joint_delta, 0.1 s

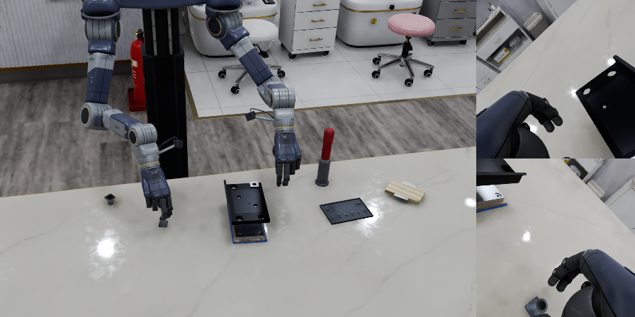R joints 12 36 -42 72 13 -64 17, 604 -74 62, 0 0 -100, 98 21 0, 38, tips 15 21 124, 23 73 126, 6 73 125, -10 40 66, -21 39 60. L joints 39 50 -45 74 33 -74 3, 627 286 159, -1 0 -100, -100 9 1, 42, tips 15 -18 124, 24 -76 126, 6 -75 126, -10 -41 66, -21 -39 59. Torso joints 592. Base. Camera 1909 -132 1149, -80 18 -57, 20 98 2

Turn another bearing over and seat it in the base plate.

R509487485485497533504501t501499500i500500500m500500500r500500500l500500500 Lt500499500i501500500m500500500r500500499l500500500 B500500500
